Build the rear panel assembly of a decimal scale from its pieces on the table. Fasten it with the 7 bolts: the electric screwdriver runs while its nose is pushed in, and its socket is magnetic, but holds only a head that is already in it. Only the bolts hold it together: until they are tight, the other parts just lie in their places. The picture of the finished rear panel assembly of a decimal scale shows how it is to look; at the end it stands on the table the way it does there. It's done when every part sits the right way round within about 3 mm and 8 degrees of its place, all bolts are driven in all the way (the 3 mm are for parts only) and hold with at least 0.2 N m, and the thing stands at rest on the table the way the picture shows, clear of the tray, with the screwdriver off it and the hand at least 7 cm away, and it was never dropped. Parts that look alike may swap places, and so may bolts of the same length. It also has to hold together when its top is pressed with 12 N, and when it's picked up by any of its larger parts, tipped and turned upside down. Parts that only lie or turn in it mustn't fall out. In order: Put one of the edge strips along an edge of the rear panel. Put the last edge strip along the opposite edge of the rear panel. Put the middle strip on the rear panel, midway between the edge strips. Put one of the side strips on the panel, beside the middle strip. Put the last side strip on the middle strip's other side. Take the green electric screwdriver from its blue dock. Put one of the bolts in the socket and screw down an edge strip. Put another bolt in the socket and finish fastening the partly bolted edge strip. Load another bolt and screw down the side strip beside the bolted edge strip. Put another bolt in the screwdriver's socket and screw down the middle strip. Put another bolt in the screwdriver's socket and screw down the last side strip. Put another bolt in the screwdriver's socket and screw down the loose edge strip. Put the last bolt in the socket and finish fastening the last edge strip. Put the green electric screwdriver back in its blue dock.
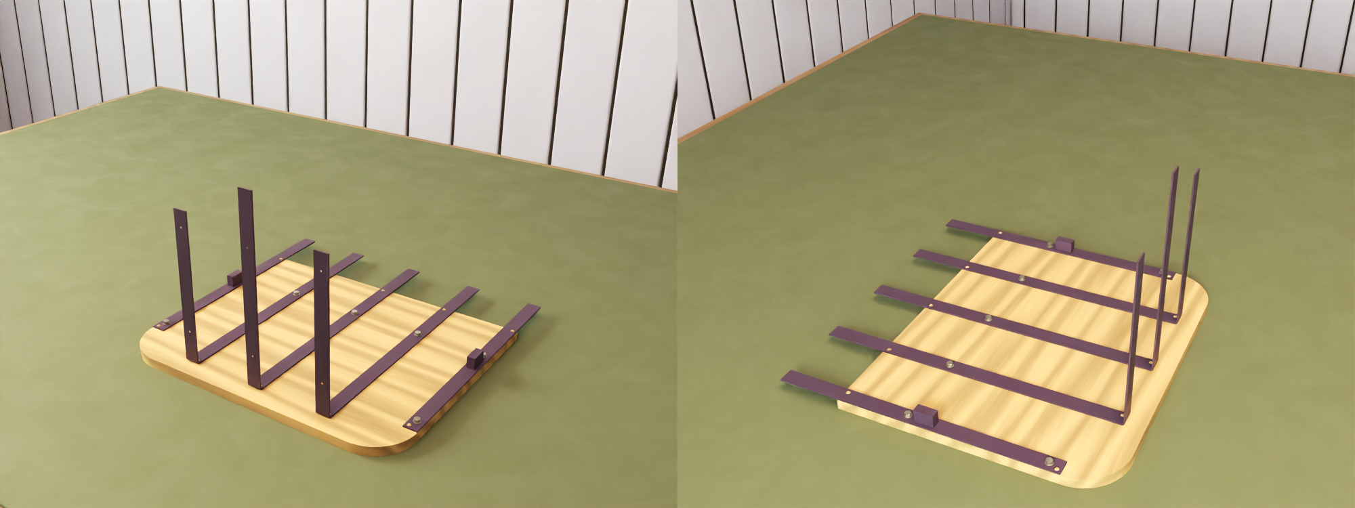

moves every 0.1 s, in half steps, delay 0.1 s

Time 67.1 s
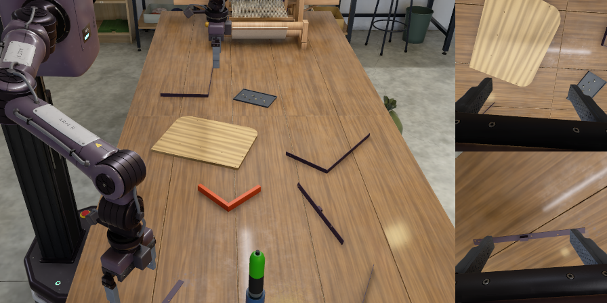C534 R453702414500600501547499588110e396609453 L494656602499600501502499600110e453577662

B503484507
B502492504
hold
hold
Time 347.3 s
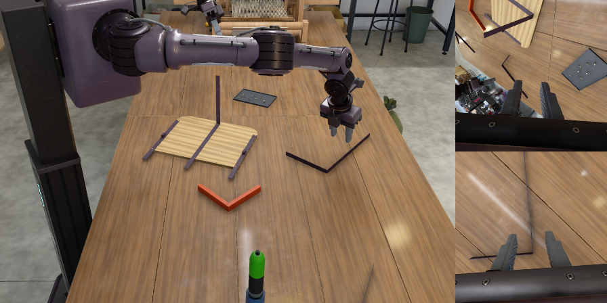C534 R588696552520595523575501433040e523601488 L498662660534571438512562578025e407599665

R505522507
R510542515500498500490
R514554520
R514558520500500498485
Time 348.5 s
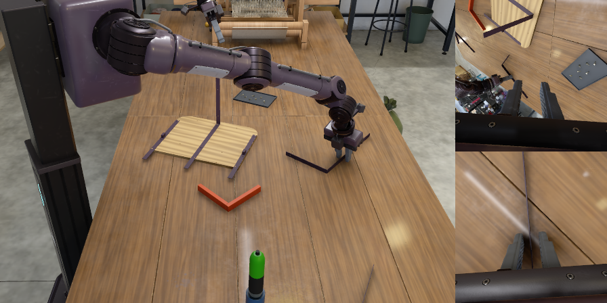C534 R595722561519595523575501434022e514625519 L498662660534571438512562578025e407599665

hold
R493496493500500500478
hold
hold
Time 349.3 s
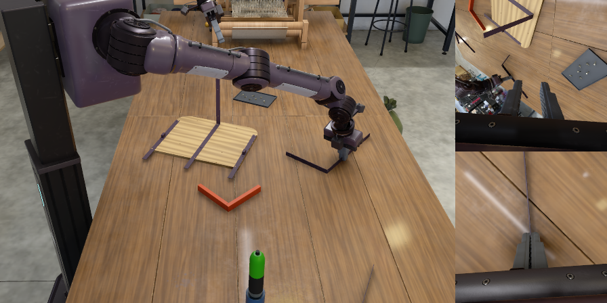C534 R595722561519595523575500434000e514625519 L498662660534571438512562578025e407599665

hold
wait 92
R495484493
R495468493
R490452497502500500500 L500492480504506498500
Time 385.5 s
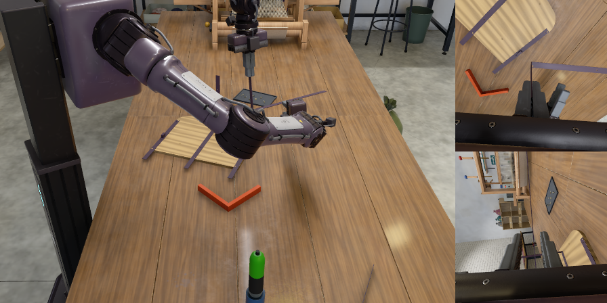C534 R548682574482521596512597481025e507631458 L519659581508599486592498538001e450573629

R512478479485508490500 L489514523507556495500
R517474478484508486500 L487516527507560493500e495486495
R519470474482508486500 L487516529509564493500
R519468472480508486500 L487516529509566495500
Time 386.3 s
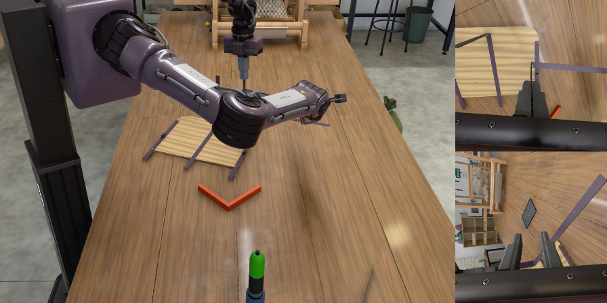C534 R556670562501548588527584454025e504616446 L514667592504600492583492444001e448567628

R515472478483508488500 L487518529506566497500
R512474479485506488500 L487518529506566499500e504500496
R512476481487506488500 L487516527504566498500e505512505
R512478481489506491500 L489516529504566498500e505520511
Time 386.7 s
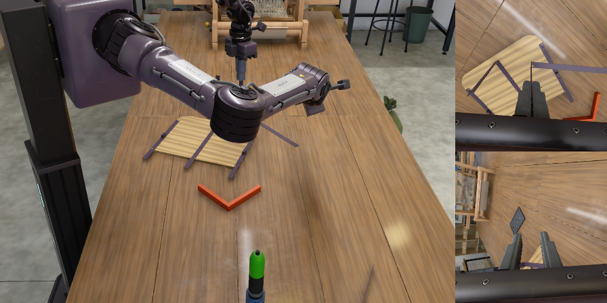C534 R560665557510557581532575443025e503612444 L512671598502600494545494411001e447566628

R510482481489506493500 L487518529506564499500e505522513
R508482485489504493500 L487516527504562498500e505522513
R508484487491504493500 L489514525504560498500e503518510
R505486491493504493500 L492512521504554498500e503518508
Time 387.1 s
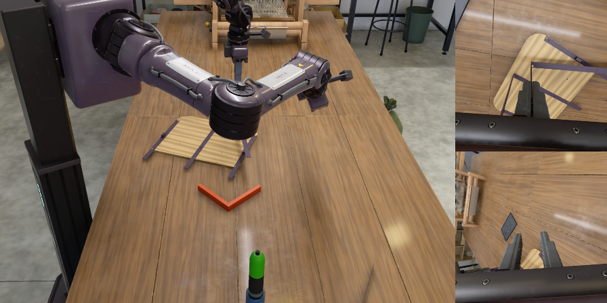C534 R563662554517563576534569436025e502610443 L510675605500600498498498400001e447569631

R503490492495502495500 L492514519504548498500
R500494496 L492516517502540500500e503516506
L493520511502530500500e507524509
L495526507500514500500
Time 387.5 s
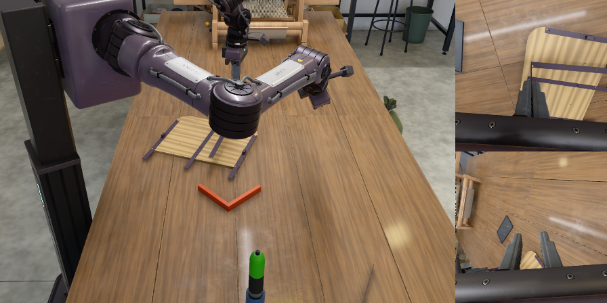C534 R564660552519564575535567434025e502609443 L509679608499600500467500405001e448573633

L498526502500504500500
hold
L498502500
hold
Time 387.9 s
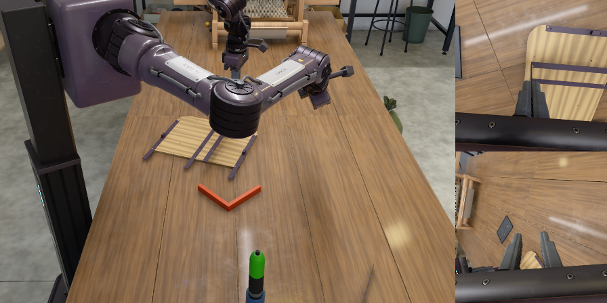C534 R564661552519564575535567434025e502609443 L509683608499600500465500406001e449575633

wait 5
L496498500
hold
hold
hold
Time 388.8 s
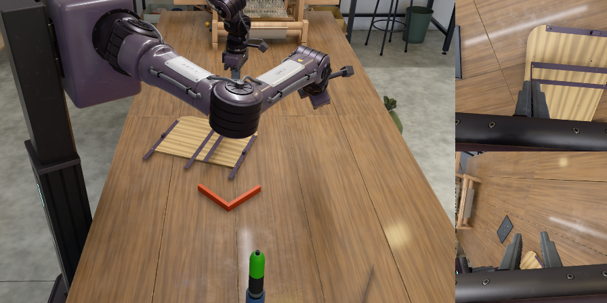C534 R564660552519564575535567434025e502609443 L509683608499600500466500406001e449575633

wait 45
L500506498498500498500
L507518493
L509526491
L507528493498502498500
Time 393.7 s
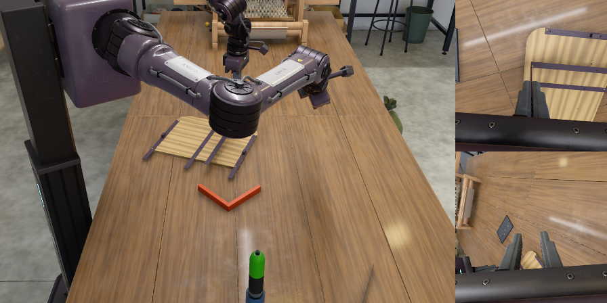C534 R564660552519564575535567434025e502609443 L510687607500600500466500406001e451578632

L502524496e508532503
L498518500
L496510502e506522503
hold
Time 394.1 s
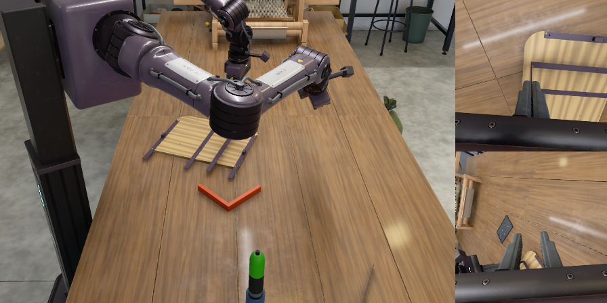C534 R564660552519564575535567434025e502609443 L511691607501600499465500406001e451582633

hold
hold
L498498500
hold
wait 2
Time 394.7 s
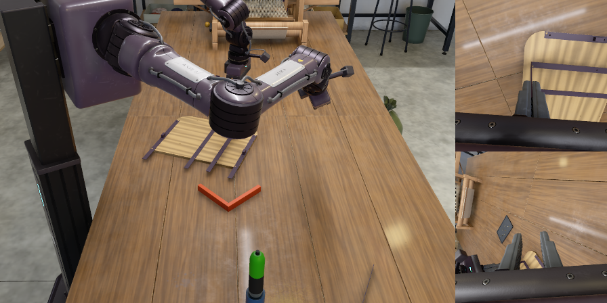C534 R564660552519564575535567434025e502609443 L511691607501600499465500406001e451583633

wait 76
L498502502
L498510504
L498512504
hold
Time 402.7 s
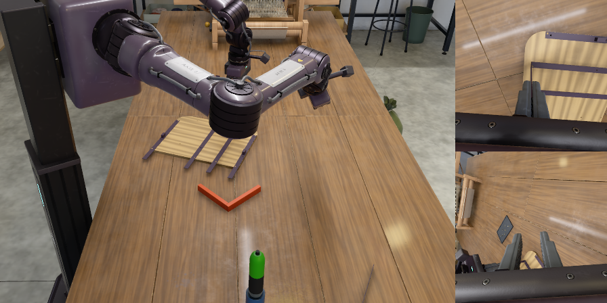C534 R564660552519564575535567434025e502609443 L511693607501600499465499406001e452584633

hold
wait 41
L496500500
L496496500
L498492500
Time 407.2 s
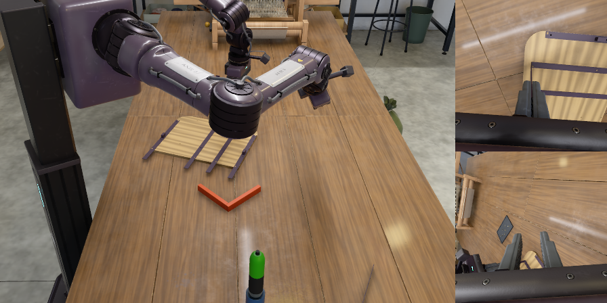C534 R564661552519564575535567434025e502609443 L511693607501600499465499406001e452584633

L498490500
hold
L496496500
hold
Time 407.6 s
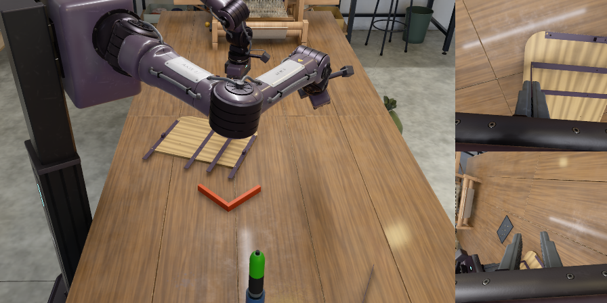C534 R564660552519564575535567434025e502609443 L511692607501600499465500406001e451583633

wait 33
L498498502500498500500
hold
L496498500
hold
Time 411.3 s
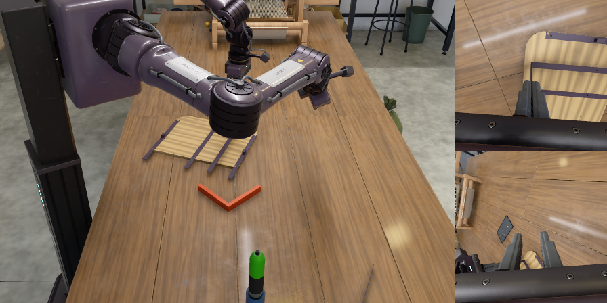C534 R564661552519564575535567434025e502609443 L511692607501600499466500406001e451583633

hold
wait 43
L496502500
L494508501
L494510501
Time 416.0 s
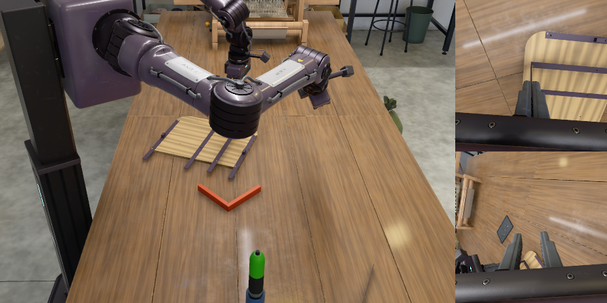C534 R564660552519564575535567434025e502609443 L511692607501600499466500406001e452584634

hold
hold
hold
hold
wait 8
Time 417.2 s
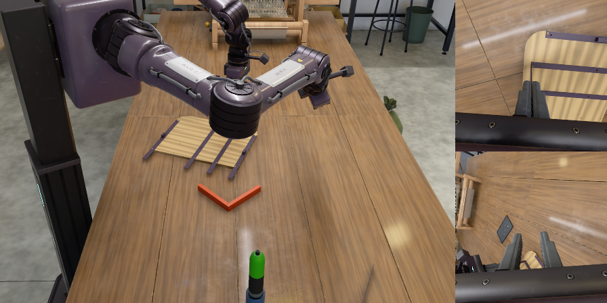C534 R564660552519564575535567434025e502609443 L511693607501600499466500406001e451584634

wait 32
L496500502500500500515
hold
hold
hold
hold
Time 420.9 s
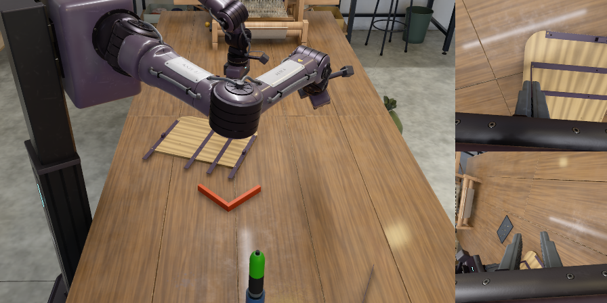C534 R564660552519564575535567434025e502609443 L511693607501600499466500406009e451584634

hold
L498498500
hold
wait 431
R498500498498500498504 L498496500
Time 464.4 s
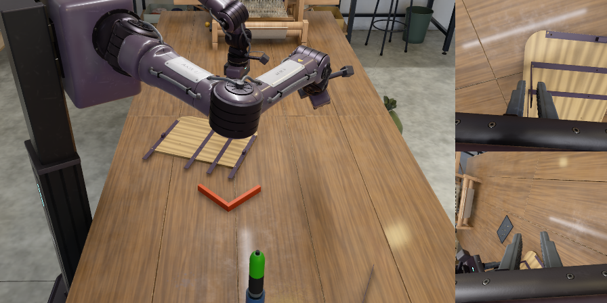C534 R564660552519564575535567434025e502609443 L511693607501600499466500406016e451584634

R506512483493498495500 L498488500
R516528464485494492500 L496480500
R525542442479492490500 L496474502
R530552429475488487507 L498468502
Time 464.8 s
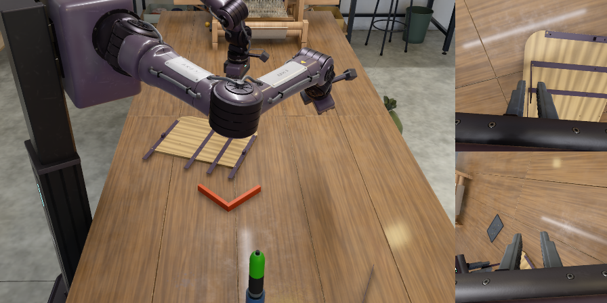C534 R568667545520570568541558429030e502609442 L511690607501600499466500406016e451582634

R532554417473486487500 L498464500
R528554411471486489503 L496460500
R523552404469484488500 L496458500
R520550400471484491503 L496456502
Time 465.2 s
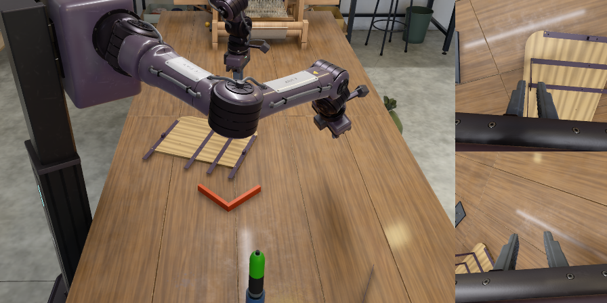C534 R575679525519582554554537425035e502609442 L511681607501600499466500406016e448577635

R516546397471484493500 L496458502
R514540397470482495500 L496460502
R510536394472480495500 L496464502
R506532394474480497500 L498464500
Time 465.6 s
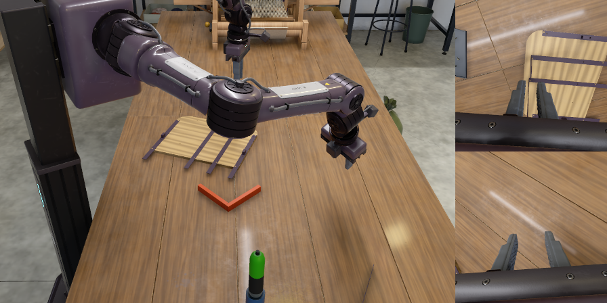C534 R579689502517591539566519427038e501608441 L510672607501600499466500406016e446572635

R501528391474482499500 L498468502
R496522393474480501505 L498470502
R491518390473480503500 L496474502
R486516392475480503500 L496476502
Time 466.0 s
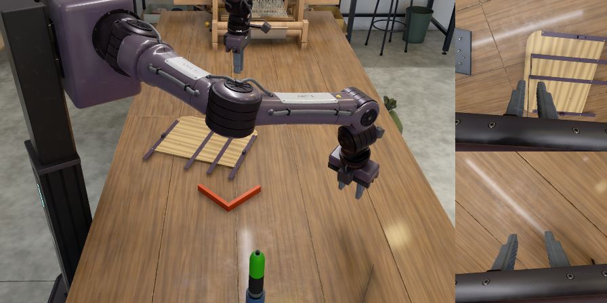C534 R579694478512597523576506436038e501608441 L511666607501600499466500406016e445569635

R484510393479480504500 L496476500
R482506395479482506496 L496480500
R479502405481484508500 L498482500
R477498417485484508500 L498486502
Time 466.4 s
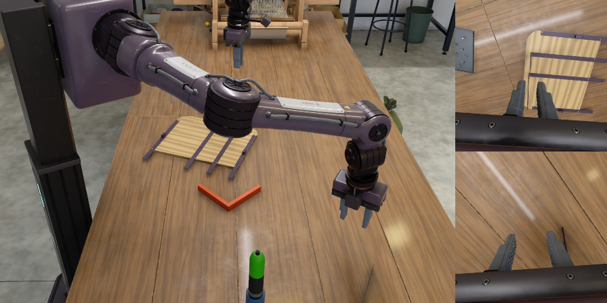C534 R575696455505599509585501447043e500607440 L511662607501600499466500406016e444567634

R478494431487486507507 L498492502
R481494441489490505500
R483494452492492503500 L496498502
R486494464494492503500
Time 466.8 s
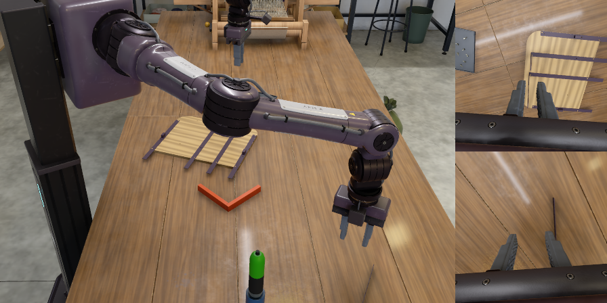C534 R572696441501600502589500455040e500606439 L511661607501600499466500406016e443567634

R490496481
hold
hold
hold
hold
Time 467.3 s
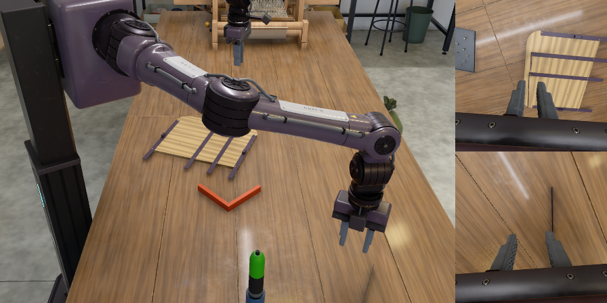C534 R571696438500600500590500456040e500606440 L511661607501600499466500406016e443567634

hold
R496498502
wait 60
B498496500
B492486500
B486474500
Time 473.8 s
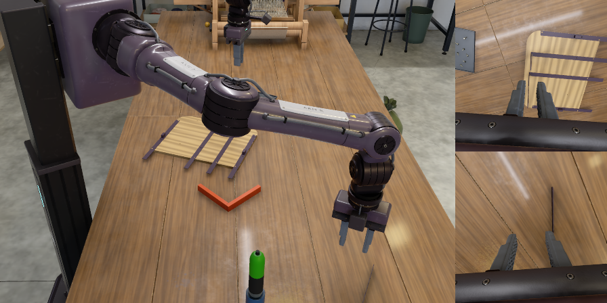C534 R571695438500600500590500456040e500606437 L511661606501600499466499406016e443567631

L497496490500500500500 B480464500
B477459499
B477459499
B480464500
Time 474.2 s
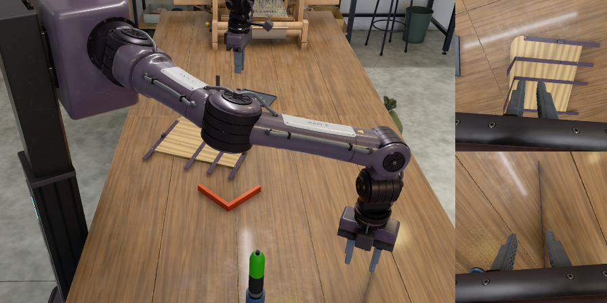C534 R571696418500600500590500456040e500606417 L511660586501600499466499406016e444567612

B486473501
B493486500
hold
hold
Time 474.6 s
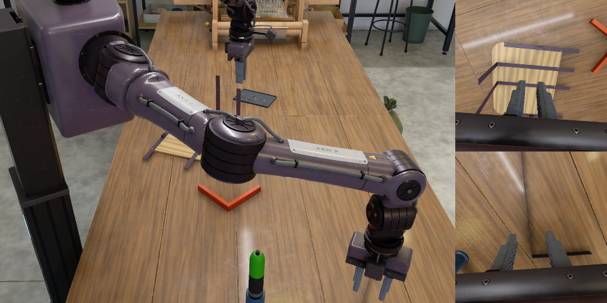C534 R572696407499600501590501456040e500606408 L512661575501600499466499406016e444567604

hold
hold
hold
hold
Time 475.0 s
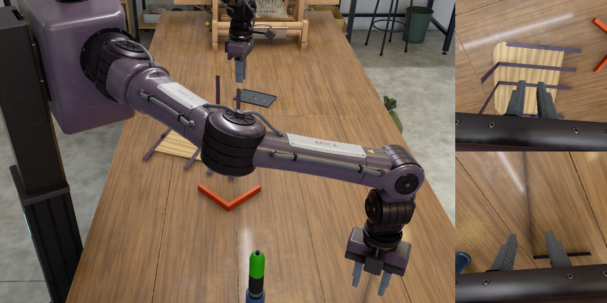C534 R571695408500600500590500456040e500606409 L511661577501600498466499406016e444567604

L496498502
hold
hold
hold
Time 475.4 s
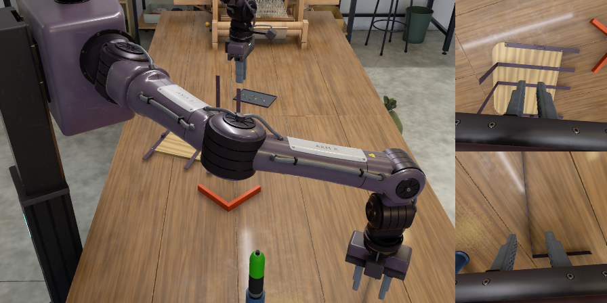C534 R571696408500600500590500456040e500606409 L511661576501600499466499406016e444567604

hold
hold
hold
hold
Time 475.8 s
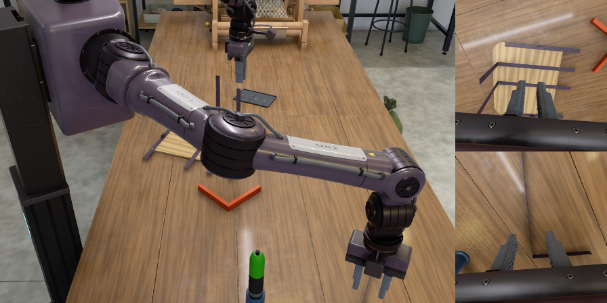C534 R571696408500600500590500456040e500606409 L511661576501600499466499406016e444567604

hold
hold
hold
hold
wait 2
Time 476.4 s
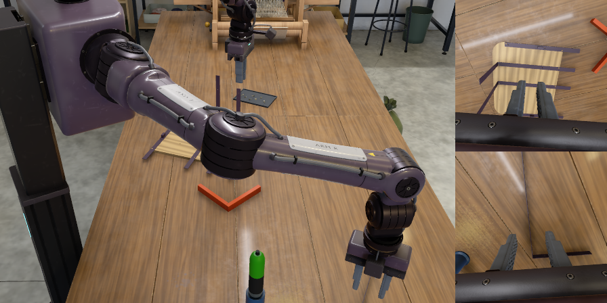C534 R571696408500600500590500456040e500606409 L511661576501600499466499406016e444567604

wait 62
R496498502500500500495
R494512499
R492532497500500500489
R491548495
R489558493500500500489
